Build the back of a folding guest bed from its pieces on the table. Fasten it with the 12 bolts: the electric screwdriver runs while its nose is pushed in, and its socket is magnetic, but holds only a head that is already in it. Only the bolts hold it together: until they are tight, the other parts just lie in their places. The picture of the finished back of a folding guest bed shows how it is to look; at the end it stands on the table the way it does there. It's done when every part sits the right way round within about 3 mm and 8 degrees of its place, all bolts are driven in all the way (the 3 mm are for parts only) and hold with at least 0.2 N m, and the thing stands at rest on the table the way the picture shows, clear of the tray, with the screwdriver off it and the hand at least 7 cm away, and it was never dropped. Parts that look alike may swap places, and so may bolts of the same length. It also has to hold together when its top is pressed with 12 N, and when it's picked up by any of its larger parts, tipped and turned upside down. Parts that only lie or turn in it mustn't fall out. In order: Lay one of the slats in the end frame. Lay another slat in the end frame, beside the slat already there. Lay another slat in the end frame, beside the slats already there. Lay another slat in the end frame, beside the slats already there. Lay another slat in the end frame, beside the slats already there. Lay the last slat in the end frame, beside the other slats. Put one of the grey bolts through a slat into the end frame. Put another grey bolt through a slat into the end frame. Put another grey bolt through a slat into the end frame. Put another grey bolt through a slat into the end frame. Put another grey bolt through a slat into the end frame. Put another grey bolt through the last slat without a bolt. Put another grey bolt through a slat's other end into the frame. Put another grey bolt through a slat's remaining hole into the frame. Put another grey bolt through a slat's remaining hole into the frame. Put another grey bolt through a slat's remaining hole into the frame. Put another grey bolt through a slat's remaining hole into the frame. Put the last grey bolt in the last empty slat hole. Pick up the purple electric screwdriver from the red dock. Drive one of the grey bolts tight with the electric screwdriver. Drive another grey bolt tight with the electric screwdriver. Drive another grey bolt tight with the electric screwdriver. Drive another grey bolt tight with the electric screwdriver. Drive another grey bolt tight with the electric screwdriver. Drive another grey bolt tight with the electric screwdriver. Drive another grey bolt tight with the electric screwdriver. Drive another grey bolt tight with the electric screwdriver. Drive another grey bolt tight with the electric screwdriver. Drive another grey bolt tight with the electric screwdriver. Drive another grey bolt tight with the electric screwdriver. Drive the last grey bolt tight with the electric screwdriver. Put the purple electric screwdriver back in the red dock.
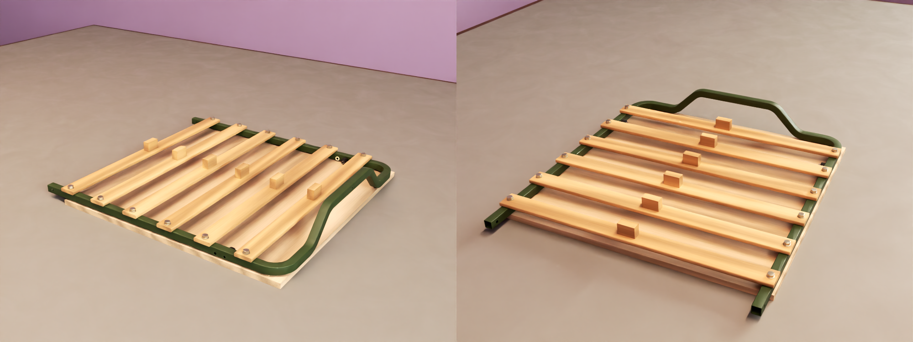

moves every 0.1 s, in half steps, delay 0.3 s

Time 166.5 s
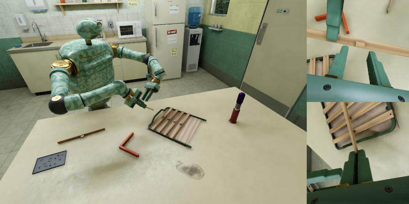C534 R483635442562576521448559438003e387595395 L481633458448559438441527576034e487596561

B515516457
B518519450
B520520445
B521521442
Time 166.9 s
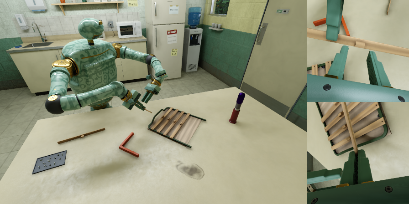C534 R481635434563576514442559443003e381595396 L480633450443559443448528581034e496596552

B521522442
B519521444
B518519449
B516516457
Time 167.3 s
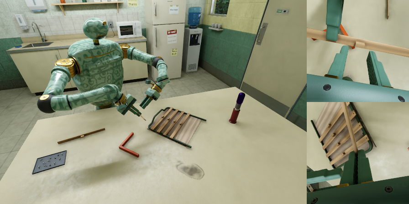C534 R475636419565576503433559454003e369595399 L477633435434559454463527589034e510596532

B512513466
B508509477
B504504488
B502504492
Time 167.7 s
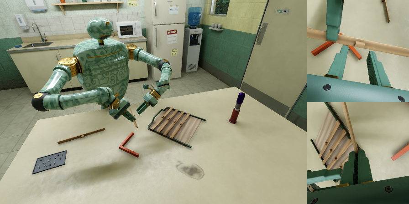C534 R468636408565576495428559464003e361595403 L472633424428559463475527593034e519596516

B502509483
B505516468
B508523454
B509528442
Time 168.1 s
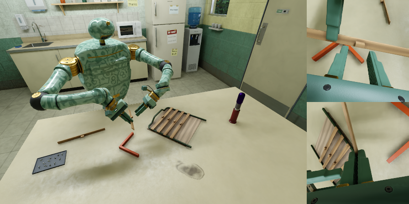C534 R465636406565576492426559467003e358595405 L470633422427559467479527594034e521596511

B511532435
B512534432
B511533433
B510531438
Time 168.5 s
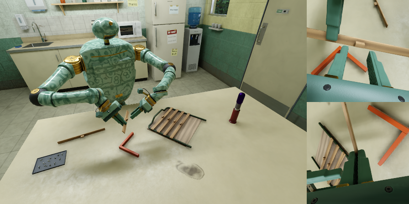C534 R455635400562576481422559480003e349595417 L462633415422559479496527596034e527597495

B509527447
B507520459
B504513473
hold
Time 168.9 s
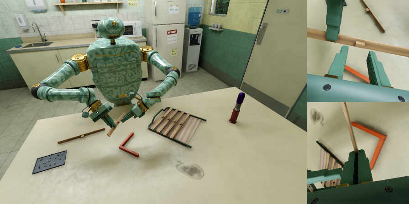C534 R442635396558576470419559495003e341595433 L452633409419559495514527595034e530596475

hold
hold
hold
hold
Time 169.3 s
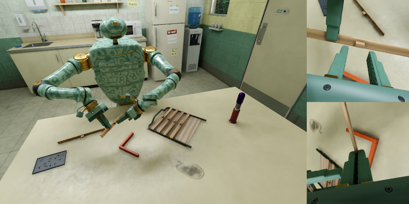C534 R438635395556576467419559499003e339595437 L449633408419559498518527594034e530596470

hold
hold
hold
hold
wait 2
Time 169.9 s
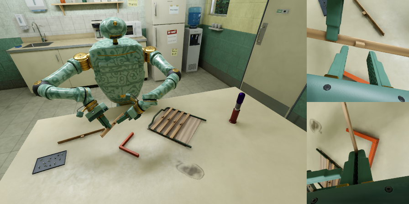C534 R438636395556576467419559499003e339595437 L449633408419559498518527594034e530596470

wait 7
L490502502
L481508504
L473514506500500502500
L470516505502498502500
L476514503
L484508502
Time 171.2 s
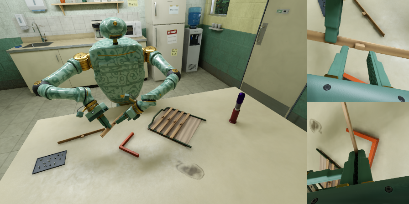C534 R438636395556576467419559499003e339595437 L446635408419559498518527594034e529598470

L492504502
hold
hold
L500498500500500502494
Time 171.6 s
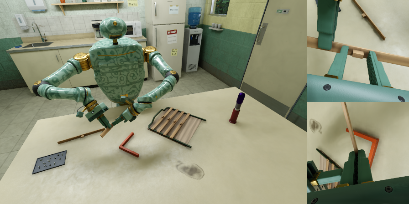C534 R438636395556576467419559499003e339595437 L441637409419559498517526595034e527599469

hold
L498498502500500500494
L498498502
L500500500500500500494
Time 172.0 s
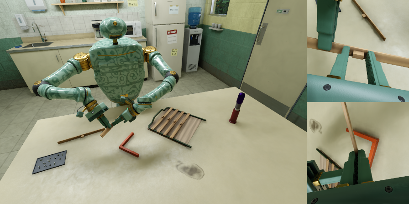C534 R438636395556576467419559499003e339595437 L441637409418558498517526595028e526600469

L500500500
L500498500500500500494
hold
hold
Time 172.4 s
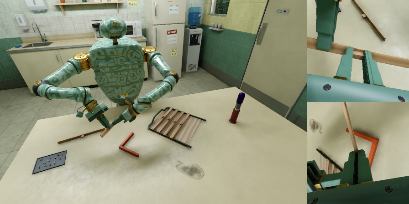C534 R438636395556576467419559499003e339595437 L441638409419558499517526595018e526599469

hold
L500498500498500500504
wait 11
R500500502500500500517
hold
hold
hold
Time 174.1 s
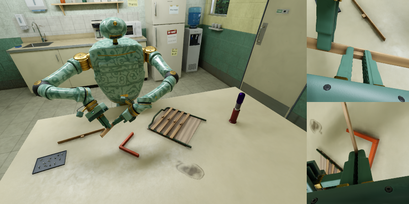C534 R438635395556576466419559499003e339595437 L441637409419558499517527595017e526599469

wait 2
R497494503500500500540
R489486507500500500540
R478476513502502502540 L501500504
R460468521505508503511 L505500505500500498500
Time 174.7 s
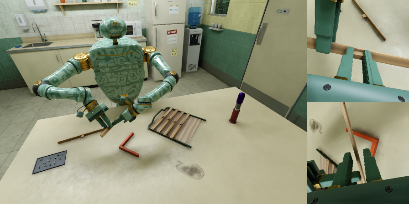C534 R438636395556576467419559499020e339595437 L441637409418558498517527595017e526600469

R441470528512518506500 L516502507499500496500
R420484528521532512500 L541504511499502488500
R404500530531546518500 L569508515498506482500
R395508536535554521500 L590512518499508478500
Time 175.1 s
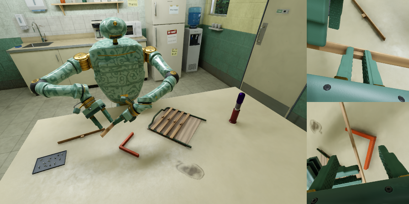C534 R431630398553578466418558504070e332591440 L442638409419559498517527595017e528599470

R392512539538556522500 L603514522498508474500
R392514539538556522500 L608514525498508472500
R392516541538556522500 L607516527498508472500
R392516541536556523500 L608514525498508472500e540468530
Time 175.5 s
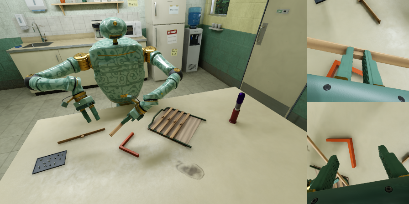C534 R410630406531590470421542545070e324586446 L459640412428570500524525594017e537594474

R402514537534552521500 L608512523498508472500
R425510529526540517500 L606510523498508472500
R453506519519526512500 L606510525498508472500
R477500507510514506500 L610510524498508472500
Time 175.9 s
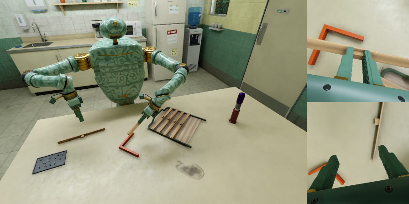C534 R386633414508599488444514582070e317583452 L483643417444583501534522591017e546588481

R492498502503504503500 L612510524498508472500
L612510524498508472500
L611512520497508470500
L611512518497508470500
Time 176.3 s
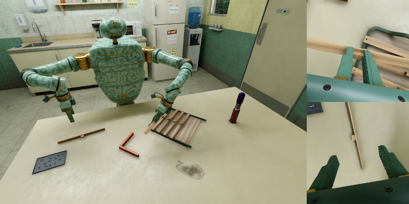C534 R378634418500600499458501591070e315582454 L506645422462593502544516589017e553585489

L610510516498506472500
L606510517498506472500
L596512515496508474500
L570520511498506482500
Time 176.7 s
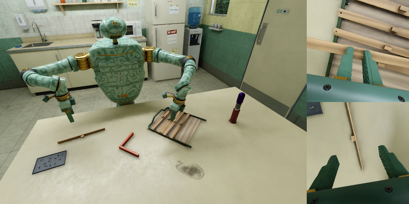C534 R378634418499600499458501591070e315582454 L531648426483599501551508586017e558583496

L545526506499502488500
L519524504
L504516501
L498508502
